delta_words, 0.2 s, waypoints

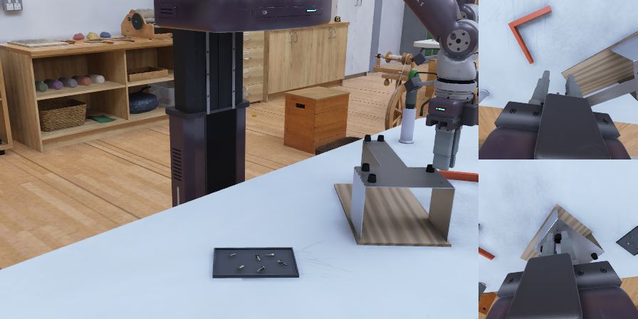R 385 307 903, 0 100 0, -70 -1 -71, 14. L 493 288 1149, 0 100 -1, -70 0 -71, 34. Base. Camera 1231, 0 32 95, 100 -1 0

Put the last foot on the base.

R down 5 tipaway 0 close 14 L right 0 B500500500
